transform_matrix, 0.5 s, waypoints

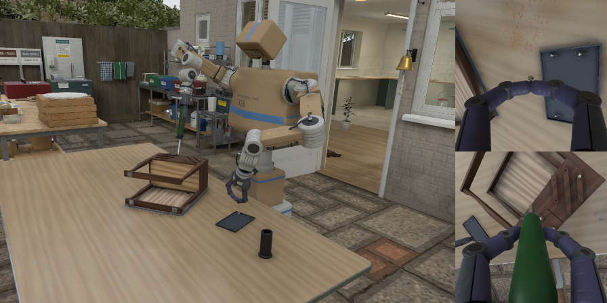R 385 -141 320, 23 18 -96, -28 -93 -24, 23, tips 0 -19 145, 0 20 146. L 336 218 77, -6 -44 -90, -23 88 -41, 0, tips 0 7 130, 0 -7 130. Base. Camera 1124 1257 654, -56 -78 -28, -82 57 4
right matrix: 0.933 -0.277 0.230 0.385 -0.321 -0.930 0.181 -0.141 0.164 -0.243 -0.956 0.320; gripper: 0.023; thumb: 0.000 -0.019 0.145; index: 0.000 0.020 0.146
left matrix: -0.972 -0.228 -0.065 0.336 -0.178 0.882 -0.437 0.218 0.157 -0.413 -0.897 0.077; gripper: 0.000; thumb: 0.000 0.007 0.130; index: 0.000 -0.007 0.130
base: 0.000 0.000 0.000

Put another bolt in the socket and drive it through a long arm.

right matrix: 0.938 0.144 0.314 0.341 0.007 -0.916 0.400 -0.077 0.346 -0.374 -0.861 0.308; gripper: 0.008; thumb: 0.000 0.008 0.132; index: 0.000 -0.020 0.123
left matrix: -0.743 -0.668 -0.039 0.346 -0.533 0.625 -0.570 0.198 0.405 -0.403 -0.820 0.091; thumb: 0.000 -0.003 0.122; index: 0.000 0.010 0.119
